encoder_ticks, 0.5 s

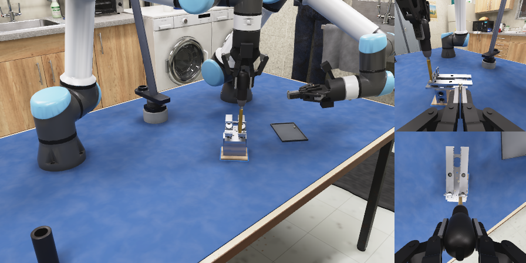R joints 33 12 88 98 89 -102, 457 4 269, -3 0 -100, 71 71 -2, 35. L joints -8 35 85 40 54 6, 508 207 188, -70 -70 -14, -71 70 0, 2. Camera 1119 -760 592, -68 59 -44, 66 75 -1
2423,2179,3054,3167,3058,887,35,1952,2444,3009,2498,2659,2116,2

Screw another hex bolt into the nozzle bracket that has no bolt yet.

2424,2178,3062,3175,3057,888,0,1952,2444,3009,2498,2659,2116,0
